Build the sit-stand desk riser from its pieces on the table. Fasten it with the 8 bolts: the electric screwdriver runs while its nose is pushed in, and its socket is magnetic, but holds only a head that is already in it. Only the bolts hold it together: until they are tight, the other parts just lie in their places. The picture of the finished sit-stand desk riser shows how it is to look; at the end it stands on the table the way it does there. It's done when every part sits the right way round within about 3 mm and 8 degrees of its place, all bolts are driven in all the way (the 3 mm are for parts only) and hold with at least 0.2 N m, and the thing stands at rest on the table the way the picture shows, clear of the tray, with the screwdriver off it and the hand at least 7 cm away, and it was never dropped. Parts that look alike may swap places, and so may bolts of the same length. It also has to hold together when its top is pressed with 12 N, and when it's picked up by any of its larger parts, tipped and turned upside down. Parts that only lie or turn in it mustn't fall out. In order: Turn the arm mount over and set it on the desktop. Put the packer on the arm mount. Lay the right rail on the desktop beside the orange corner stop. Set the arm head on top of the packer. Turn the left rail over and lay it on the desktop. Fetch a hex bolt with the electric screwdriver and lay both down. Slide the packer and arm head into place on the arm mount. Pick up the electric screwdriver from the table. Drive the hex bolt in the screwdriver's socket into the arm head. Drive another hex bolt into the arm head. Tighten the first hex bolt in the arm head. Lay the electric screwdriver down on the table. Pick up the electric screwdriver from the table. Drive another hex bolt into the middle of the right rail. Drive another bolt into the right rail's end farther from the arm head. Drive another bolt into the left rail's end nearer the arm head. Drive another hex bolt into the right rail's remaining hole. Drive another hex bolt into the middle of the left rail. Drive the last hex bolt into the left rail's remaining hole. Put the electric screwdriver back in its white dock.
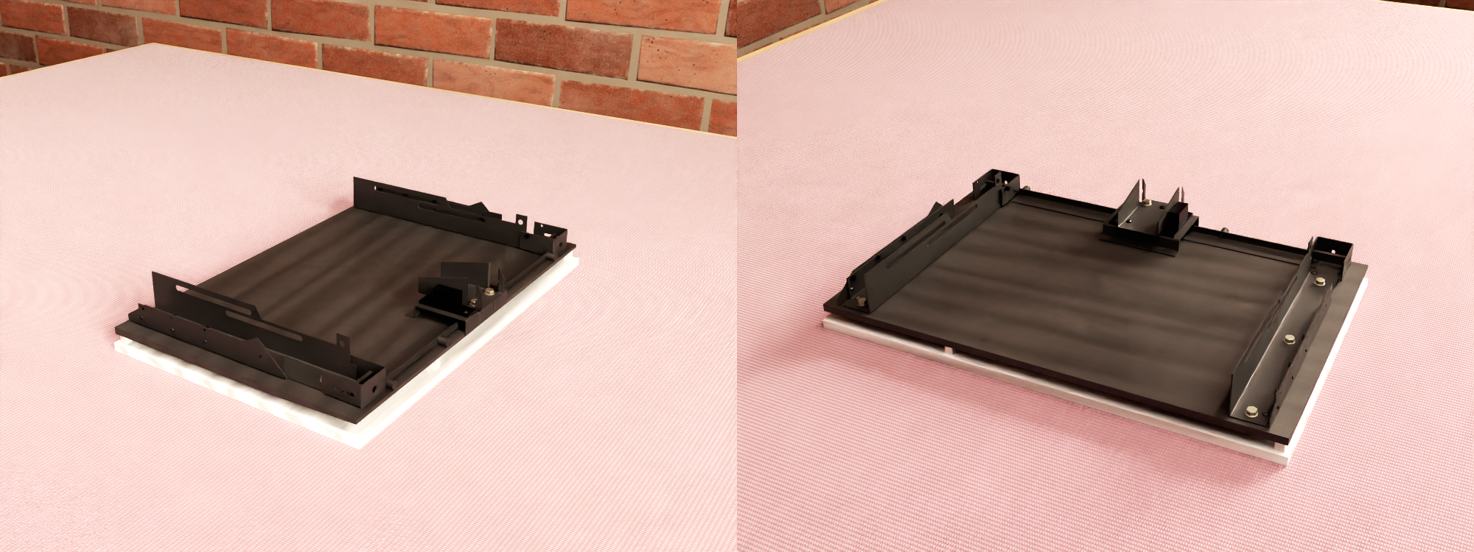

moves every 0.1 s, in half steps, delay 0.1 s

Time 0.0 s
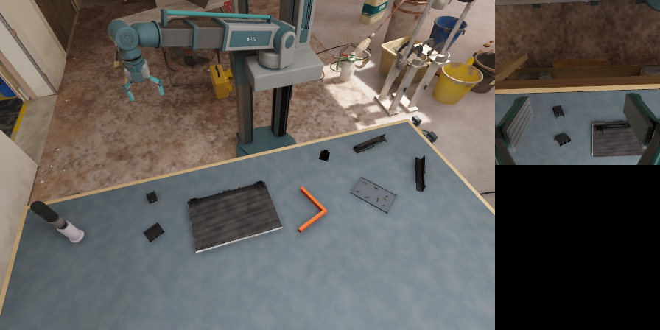C552 R402656452500600501596499529096e423606465

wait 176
R500498500
R500490500
R500474500
R500458500
R500440500e500438500
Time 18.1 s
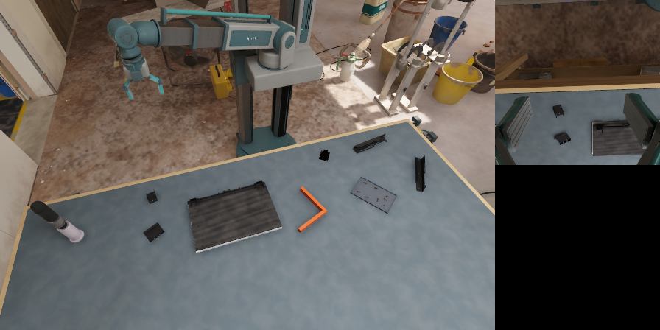C552 R402653452500600501596499529096e423603465

R500426500e500424500
R500416500e500412500
R500414500e502406502
R500412500e502404502
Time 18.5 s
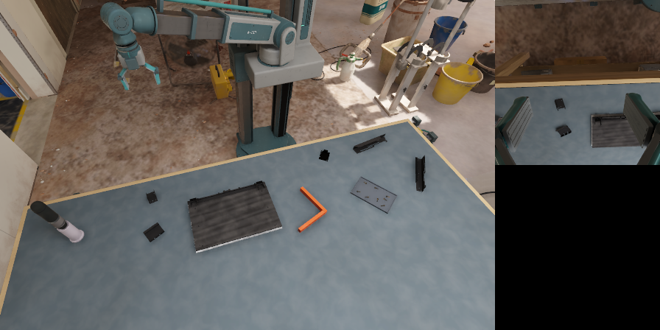C552 R402642452500600501596500529096e423595465

R500414500e502406502
R500422500e502412502
R500434500e502424502
R500450500e502438502
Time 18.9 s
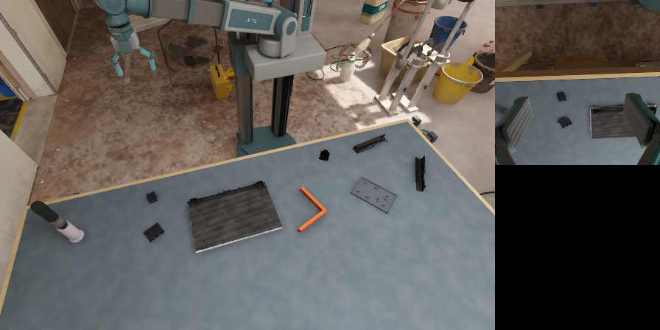C552 R402629452500600501596500529096e423581465

R500468500e502456502
Re502472502
hold
hold
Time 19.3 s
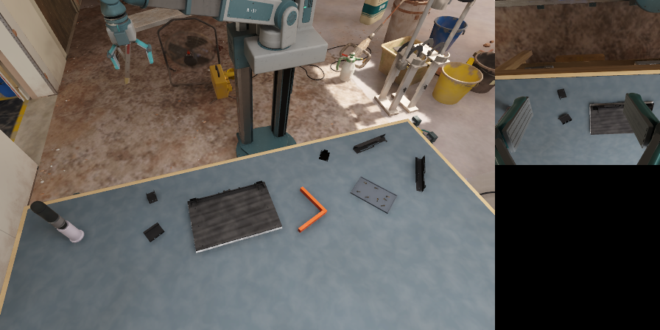C552 R402624452500600502596499529096e423574465

hold
hold
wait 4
R501506492500506500500
R500516484500514500500
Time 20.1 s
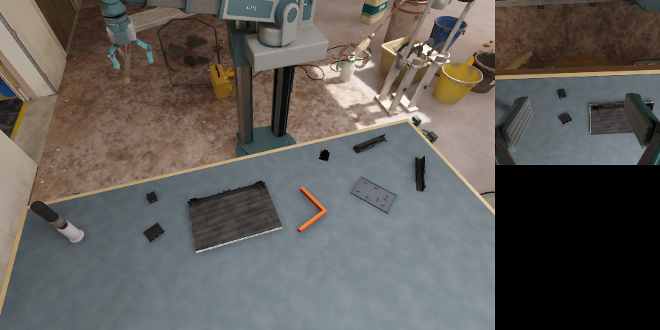C552 R402624452500600501596499529096e423574465

R500532462500528500500
R499548439500544500500
R503562421500558500500
R503572409500566500500
